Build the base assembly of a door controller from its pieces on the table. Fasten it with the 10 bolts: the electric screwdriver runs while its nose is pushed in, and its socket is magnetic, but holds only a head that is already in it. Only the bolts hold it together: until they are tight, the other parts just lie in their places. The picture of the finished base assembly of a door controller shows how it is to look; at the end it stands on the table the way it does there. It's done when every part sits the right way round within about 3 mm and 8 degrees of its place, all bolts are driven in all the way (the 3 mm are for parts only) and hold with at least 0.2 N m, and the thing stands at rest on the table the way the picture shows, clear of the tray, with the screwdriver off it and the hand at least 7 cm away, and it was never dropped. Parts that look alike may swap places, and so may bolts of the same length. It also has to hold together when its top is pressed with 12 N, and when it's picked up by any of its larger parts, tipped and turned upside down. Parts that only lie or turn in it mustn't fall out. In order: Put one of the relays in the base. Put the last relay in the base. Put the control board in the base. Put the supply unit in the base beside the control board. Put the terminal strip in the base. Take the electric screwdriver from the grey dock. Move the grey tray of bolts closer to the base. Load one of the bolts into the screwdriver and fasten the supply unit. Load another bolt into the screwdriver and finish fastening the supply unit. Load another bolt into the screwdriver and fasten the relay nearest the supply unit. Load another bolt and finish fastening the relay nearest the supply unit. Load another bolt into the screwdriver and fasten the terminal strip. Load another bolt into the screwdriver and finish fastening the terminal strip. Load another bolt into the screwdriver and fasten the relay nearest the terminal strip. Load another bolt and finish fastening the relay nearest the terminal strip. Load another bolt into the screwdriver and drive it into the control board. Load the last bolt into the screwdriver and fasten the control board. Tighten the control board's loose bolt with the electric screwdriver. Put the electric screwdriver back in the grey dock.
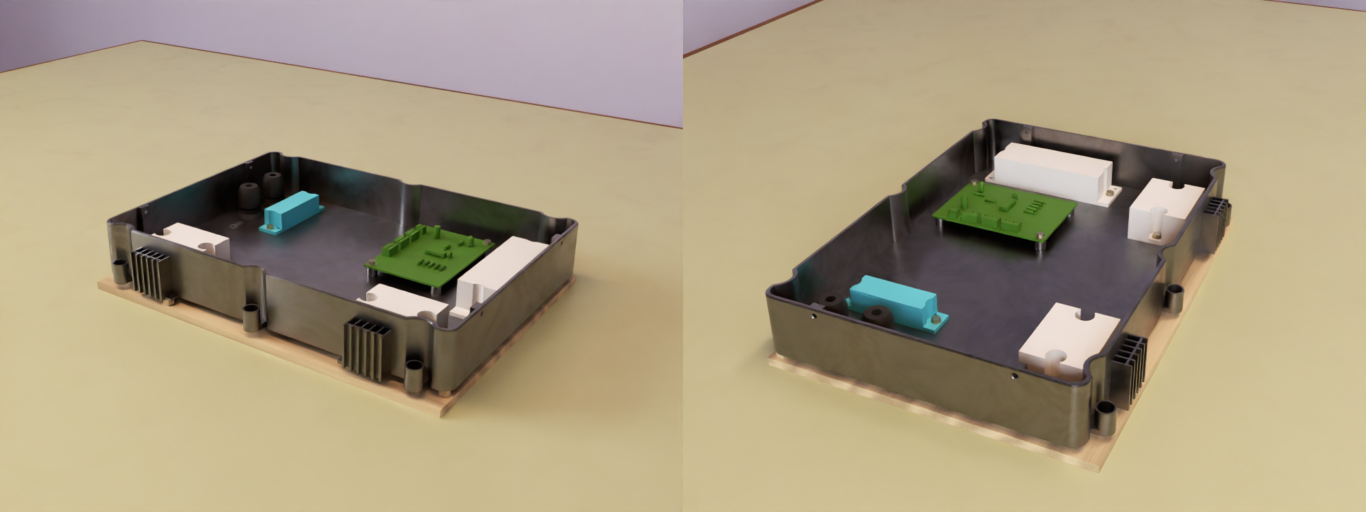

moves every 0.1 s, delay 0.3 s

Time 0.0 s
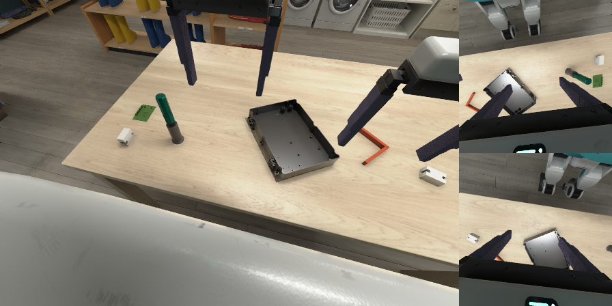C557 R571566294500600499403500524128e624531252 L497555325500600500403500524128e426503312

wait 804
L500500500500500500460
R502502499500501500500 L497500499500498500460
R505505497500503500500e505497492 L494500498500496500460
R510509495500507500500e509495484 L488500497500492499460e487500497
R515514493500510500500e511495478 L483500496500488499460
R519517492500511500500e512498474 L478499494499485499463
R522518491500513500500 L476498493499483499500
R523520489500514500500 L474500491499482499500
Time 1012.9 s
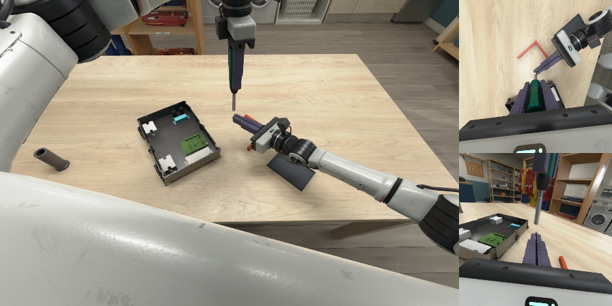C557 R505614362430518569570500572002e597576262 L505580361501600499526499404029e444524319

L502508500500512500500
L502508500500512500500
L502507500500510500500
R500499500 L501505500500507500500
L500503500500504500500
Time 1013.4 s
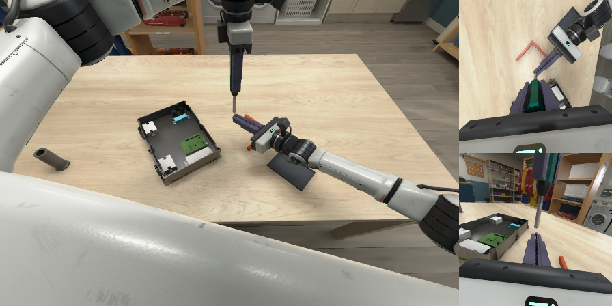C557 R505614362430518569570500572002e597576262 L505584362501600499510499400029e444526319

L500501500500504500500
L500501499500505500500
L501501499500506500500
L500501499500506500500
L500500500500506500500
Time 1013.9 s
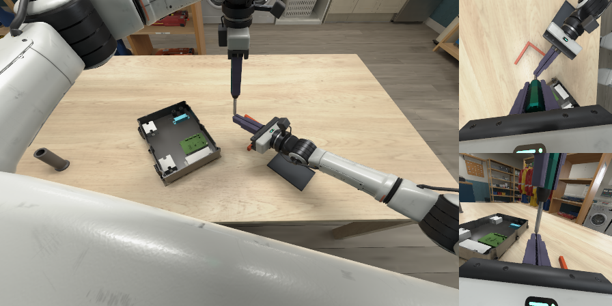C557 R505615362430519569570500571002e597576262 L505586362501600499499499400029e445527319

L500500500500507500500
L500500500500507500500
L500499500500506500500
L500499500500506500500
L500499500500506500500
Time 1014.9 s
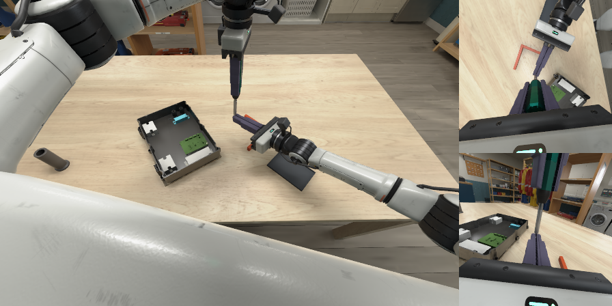C557 R505614363430518569570500571001e597576262 L505586362501600499475499403029e445527319

L500499500500498500500
hold
L500499500
hold
hold
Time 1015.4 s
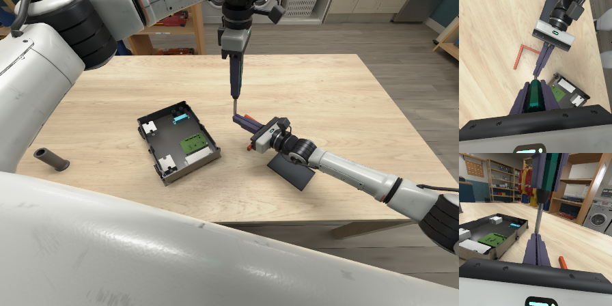C557 R505614363430518569570500571001e597576262 L505586362501600499477499403029e445527319

hold
hold
hold
hold
hold
hold
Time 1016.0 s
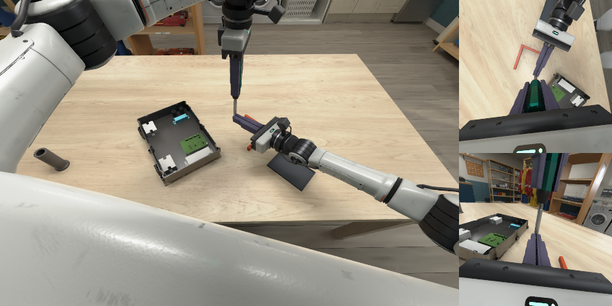C557 R505614363430518569570500571002e597576262 L505586362501600499477499403029e445527319

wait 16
R500500500500500500514
R500500500500500500509
hold
hold
hold
hold
hold
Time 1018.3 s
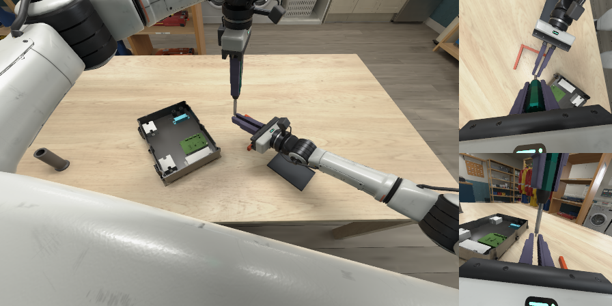C557 R505614363430518569570500571011e597576262 L505586362501600499477499403029e444527319

hold
R500500499
hold
R502499498 L499498499
R506498494499500500500 L497496499
R512497488497500499500 L494493498
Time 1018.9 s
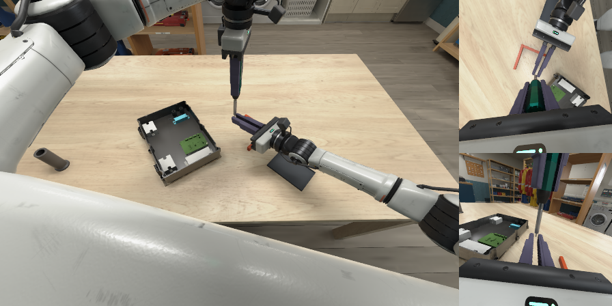C557 R505614362430518569570500571011e597576262 L505586362501600499477499403029e444527319

R519495482495500497500 L486494496
R525492478492501495500 L477497493
R529491474489502493500 L467503489
R531491471486502492500e533462488 L460507487
R533491469485501492500 L456509486
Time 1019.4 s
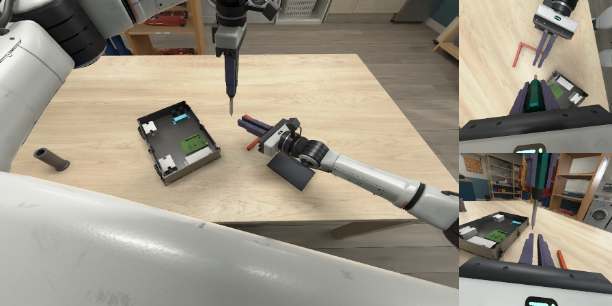C557 R514612355432527568571502571011e607572256 L499584360501600499477500403029e437527319

R535491469485502492500 L454510486
R535492468484502491500 L453512488
R534491468484502491500 L452511489
R534491469484503491500 L454512489
R535492469485503490500 L458512489
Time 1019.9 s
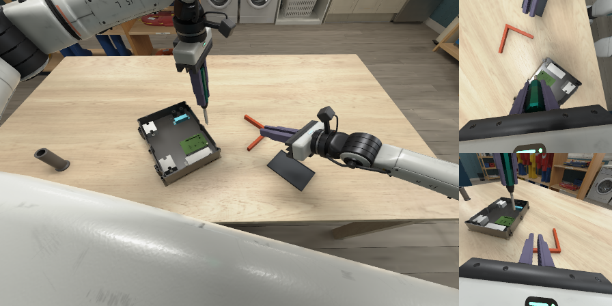C557 R532607338441554560575509566011e624549248 L475590353501600500477500403029e411531314

R535493469485503490500 L467511490
R535492469485504490500 L476510492
R535491469485504490500e506480484 L485508495
R535490469485504490500 L493505498
R535490470485504490500 L498502499
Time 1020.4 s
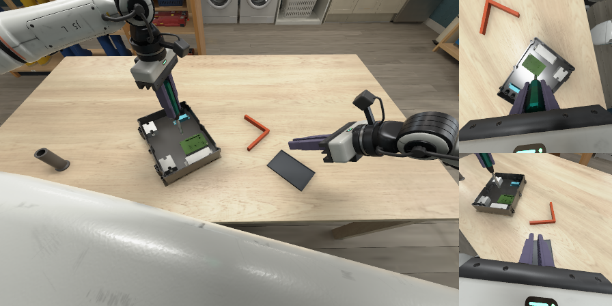C557 R551603321456578545581513557011e631535237 L455597348501600499477500403029e394534304

R535491470485504489500
R536489469486505488500
R536487468487505488500
R537486468487505489500
R537487470487506489500
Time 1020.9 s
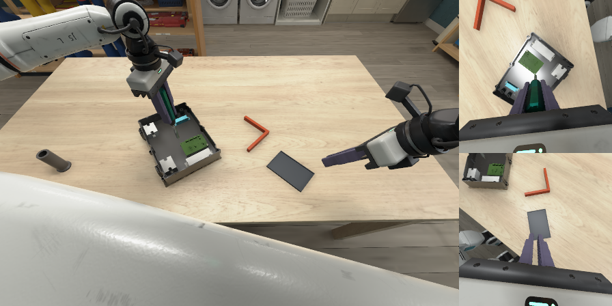C557 R570599304476594525588510547011e633529229 L453601347501600499477499403029e392535302

R533489473488505489500
R527492478489504491500
R519494485492503494500
R512496490495502496500
R506498495
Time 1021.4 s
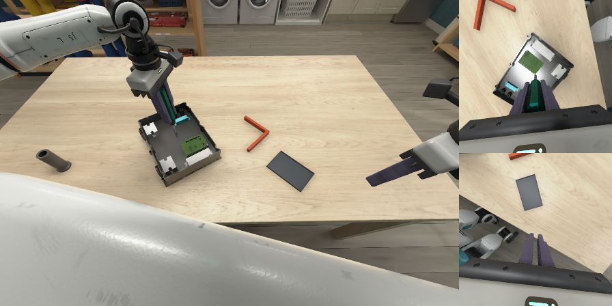C557 R588593289496600505593502537011e634526224 L453600347501600499477499403029e393535303

Re499496501
hold
hold
hold
hold
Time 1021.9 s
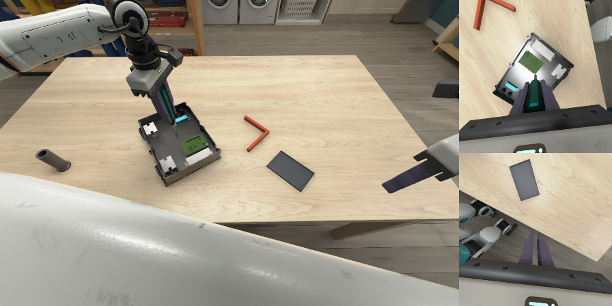C557 R591591286499600500593501536011e634524223 L453600347501600499477499403029e393535303

hold
hold
hold
hold
hold
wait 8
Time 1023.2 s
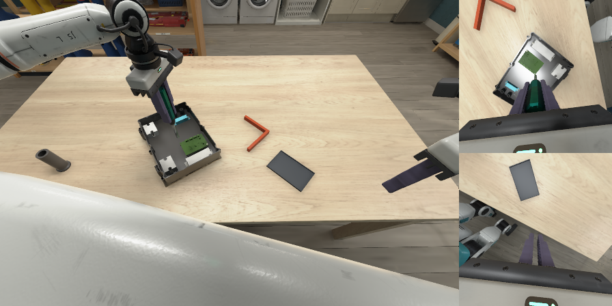C557 R591591286499600500593501536011e634524223 L453600347501600499477499403029e393535303

hold
hold
hold
hold
hold
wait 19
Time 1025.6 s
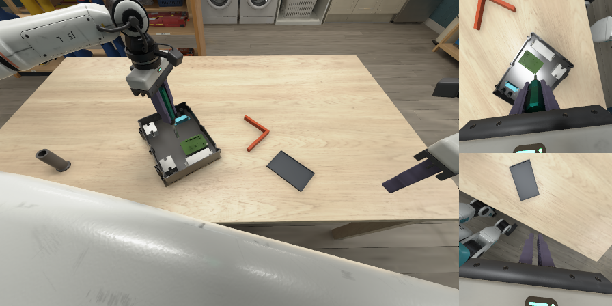C557 R591591286499600500593501536011e634524223 L453600347501600499477499403029e393535303

hold
hold
hold
hold
hold
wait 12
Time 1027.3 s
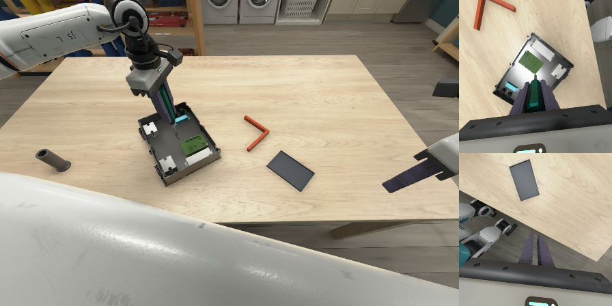C557 R591591286499600500593501536011e634524223 L453600347501600499477499403029e393535303

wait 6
L500500501
L500504501
L500510501
L500515501
L500516501
L500512501
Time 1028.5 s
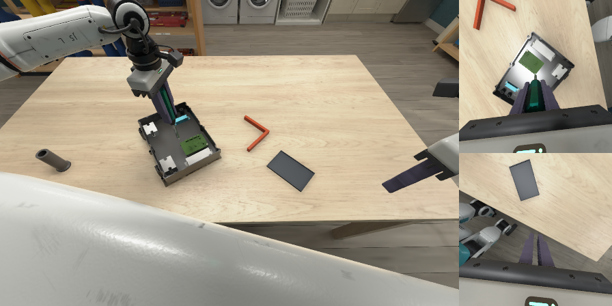C557 R591591286499600500593501536011e634524223 L453602347501600499477499403029e393536303

L500507500
L500503500
L500501500
hold
L500501501
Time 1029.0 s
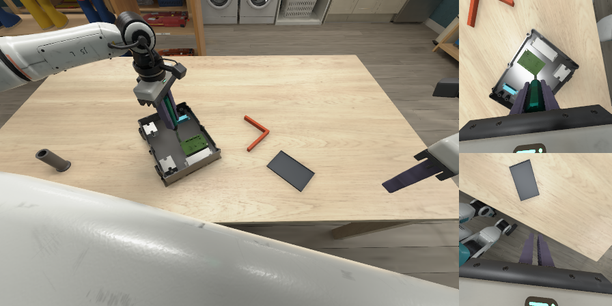C557 R591591286499600500593501536011e634524223 L453608348501600499477499403029e393538303

hold
hold
hold
L500500499
L501500499
L501500500
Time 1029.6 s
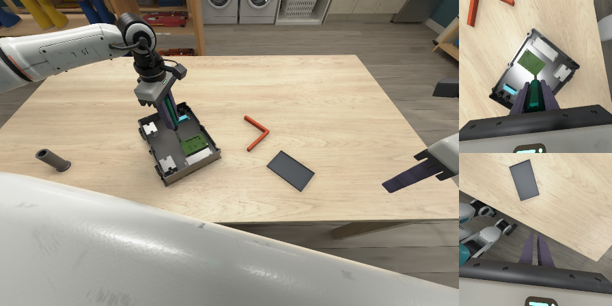C557 R591591286499600500593501536011e634524223 L453609348501600499477499403029e393538303

L500500501
L499500501
L499500499
L500500498
hold
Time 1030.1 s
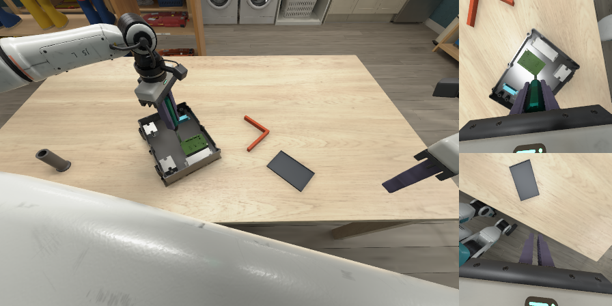C557 R591591286499600500593501536011e634524223 L453609348501600499477499403029e393538303

hold
L501500499
hold
hold
L500499500
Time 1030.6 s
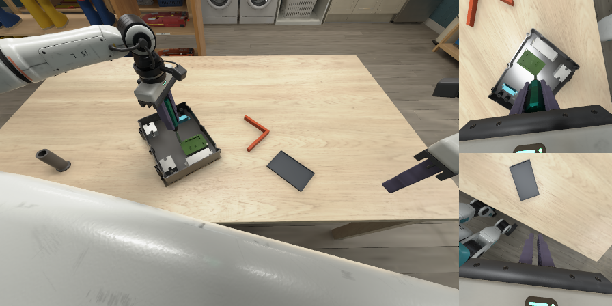C557 R591591286499600500593501536011e634524223 L453609348501600499477499403029e393539303

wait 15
L500500500
hold
L500500500
L500500500
L500501500
hold
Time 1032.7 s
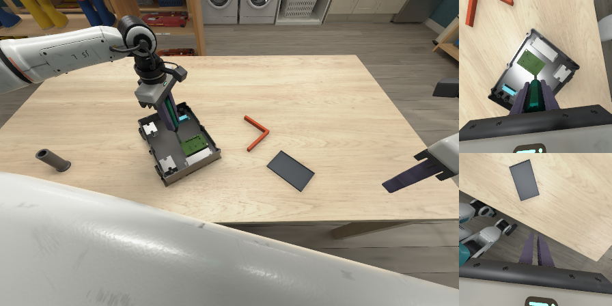C557 R591591286499600500593501536011e634524223 L453610347501600499477499403029e393539303

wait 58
L500500499
hold
L500499499
L500499498
hold
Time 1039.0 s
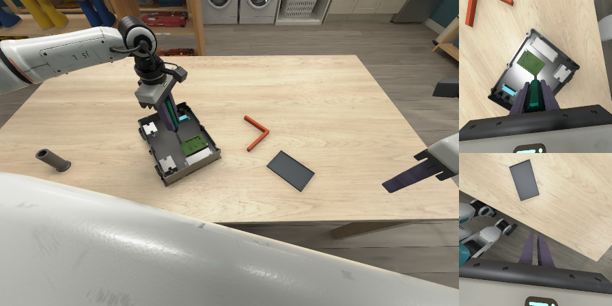C557 R591591286499600500593501536011e634524223 L453610347501600499477499403029e393539303

L500499499
L500499499
hold
L500500500
L500500501
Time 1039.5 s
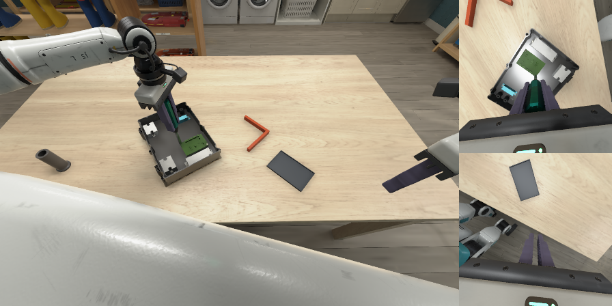C557 R591591286499600500593501536011e634524223 L453610347501600499477500403029e392539302

L500500502
L500500501
hold
hold
hold
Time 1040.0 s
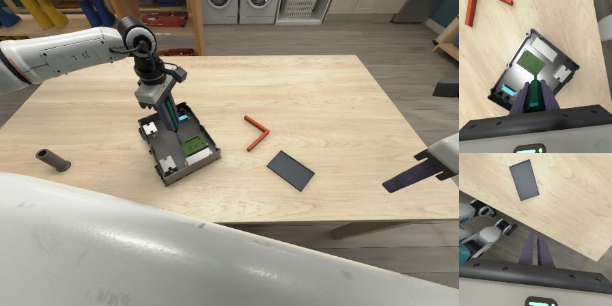C557 R591591286499600500593501536011e634524223 L453610347501600499477499403029e393539303

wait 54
L500501500
L500502500
L500503500
L500505501
L500506501
hold
hold
L499504500500500500500
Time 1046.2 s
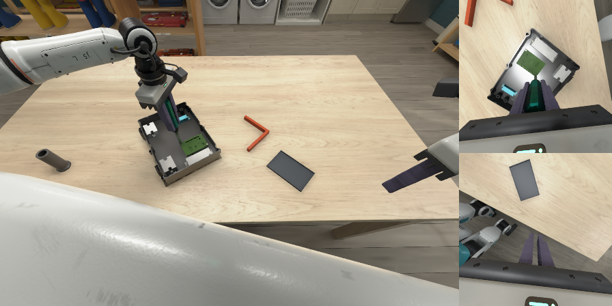C557 R591591286499600501593501536011e634524224 L453611348501600499477499403029e393539303

hold
hold
L500504500
hold
L500505500
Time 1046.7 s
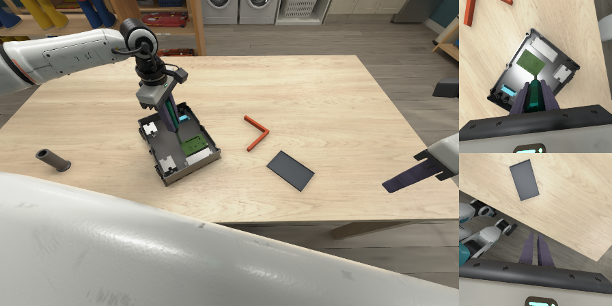C557 R591591286499600501593501536011e634524224 L453611348501600498477499403029e393539303

hold
hold
hold
hold
hold
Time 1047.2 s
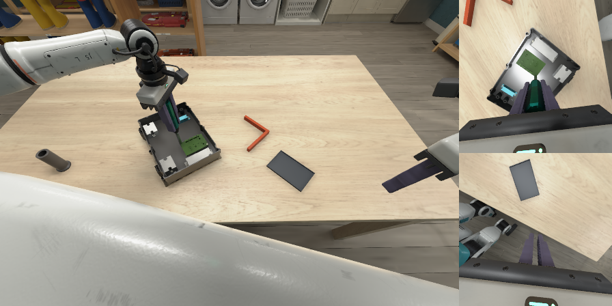C557 R591591286499600501593501536011e634524224 L453611348501600499477499403029e393539303

hold
hold
hold
L500505500
hold
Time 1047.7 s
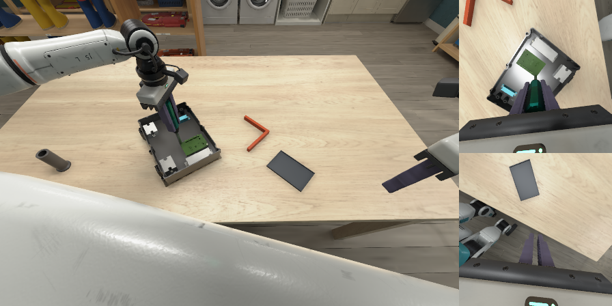C557 R591591286499600501593501536011e634524224 L453611348501600498477499403029e393539303

L500504501
hold
hold
hold
L499504500
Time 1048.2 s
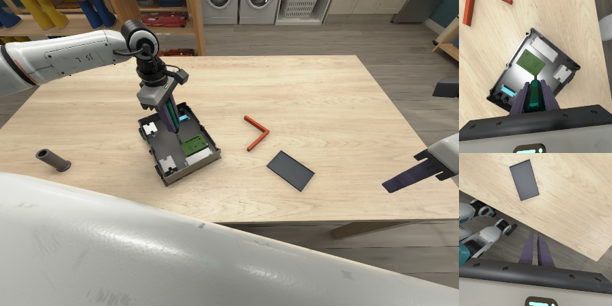C557 R591591286499600501593501536011e634524224 L453611348500600498477498403029e394540303

L499505500
hold
L500504500
hold
hold
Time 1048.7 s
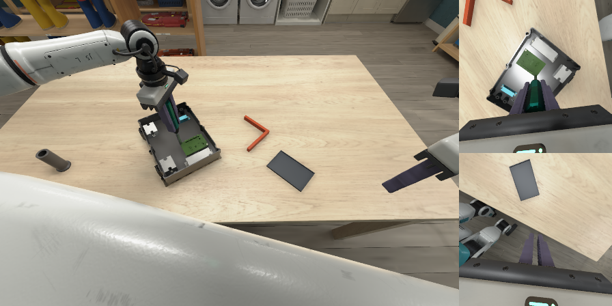C557 R591591286499600501593501536011e634524224 L453612348501600498477499403029e393540303

hold
hold
hold
L500505500
hold
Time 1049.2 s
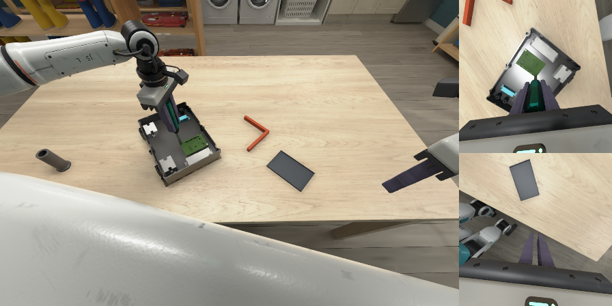C557 R591591286499600501593501536011e634524224 L453612348501600498477499403029e393540303

L499504500
hold
hold
hold
hold
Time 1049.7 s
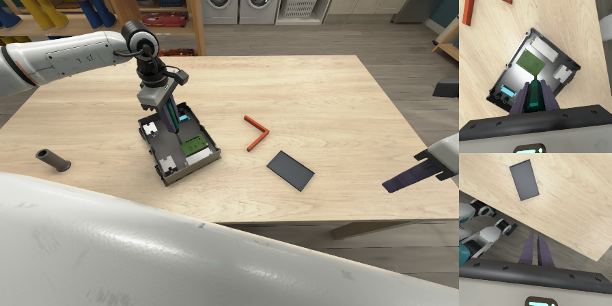C557 R591591286499600501593501536011e634524224 L453612348501600499477499403029e393540303

hold
hold
hold
hold
hold
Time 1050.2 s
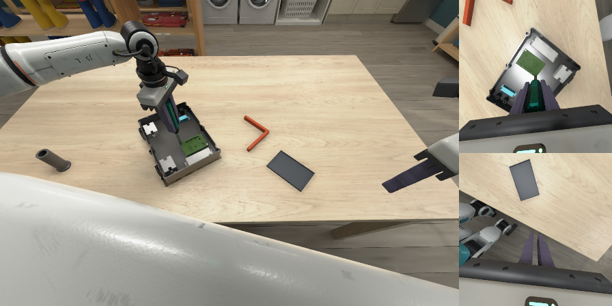C557 R591591286499600501593501536011e634524224 L453612348501600499477499403029e393540303

hold
hold
hold
hold
hold
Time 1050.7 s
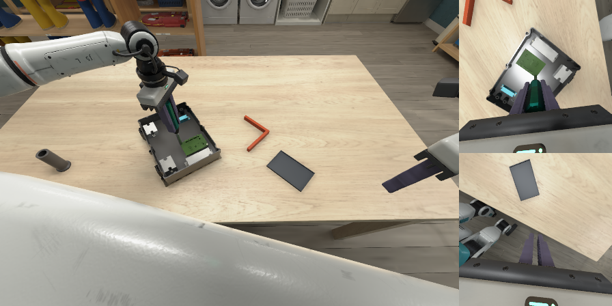C557 R591591286499600501593501536011e634524224 L453612348501600499477499403029e393540303

hold
hold
hold
hold
L500502500
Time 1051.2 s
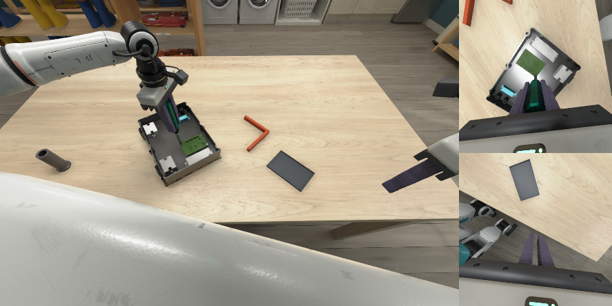C557 R591591286499600501593501536011e634524224 L453612348501600499477499403029e393540303

L500500500
L499495500
L499490500
L498479500
L498470500
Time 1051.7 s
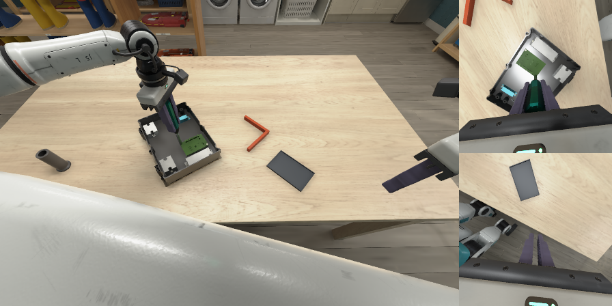C557 R591591286499600500593501536011e634524223 L453611347501600499477499403029e393539303

L498473501
L498481501
L498489501
hold
hold
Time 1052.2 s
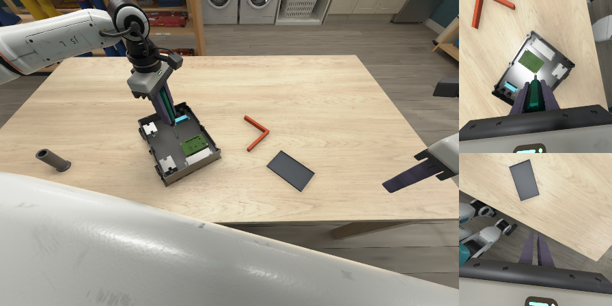C557 R591591286499600500593501536011e634524223 L452600348501600499477499403029e392535302

hold
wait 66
L501499500
L506498500
L512498499
L522497498
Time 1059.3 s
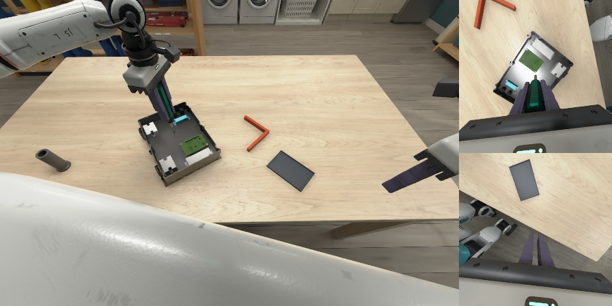C557 R591591286499600500593501536011e634524223 L452599348501600499477499403029e392535302

L532497498
L540497498e527497517
L542498498
L536500498
L527503498
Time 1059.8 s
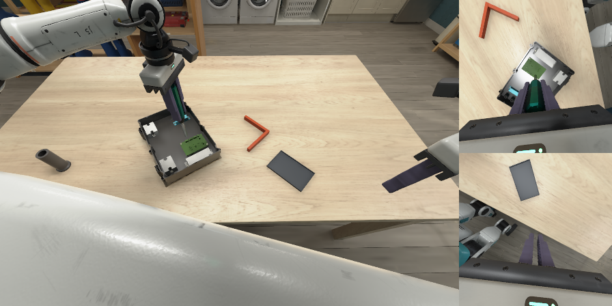C557 R591591286499600500593501536011e634524223 L466598347500600498477498403029e402536309

L516503499
L507503500
hold
L501500500
hold
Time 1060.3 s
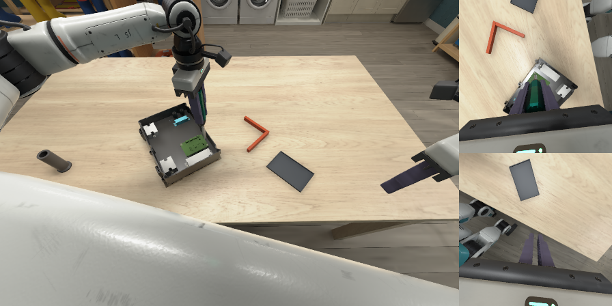C557 R591592286499600500593501536011e634524223 L478600346501600499477499403029e411537313

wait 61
L500503500
L500509499
L500516500
L500519501
L500516501
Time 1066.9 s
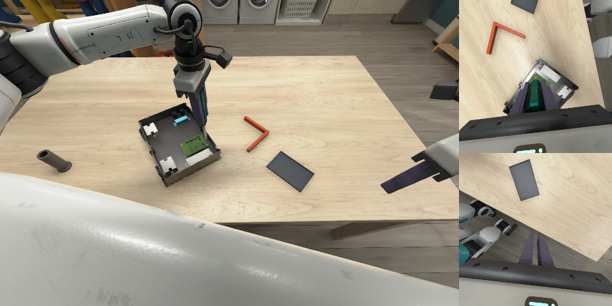C557 R591592286499600500593501536011e634524223 L478602346501600498477499403029e411538313

L501510500
L500505501
L500503501
L500501500
L500500499
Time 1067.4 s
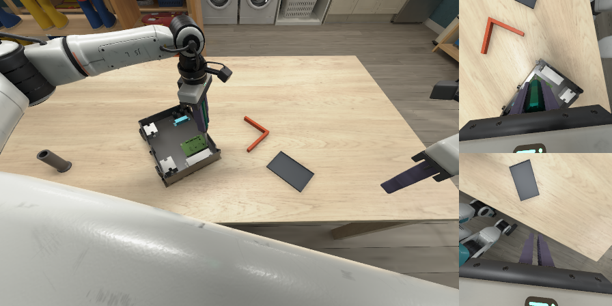C557 R591592286499600500593501536011e634524223 L479610346501600498477499403029e412541313

hold
L501500500
L501500501
L499500501
L499500500
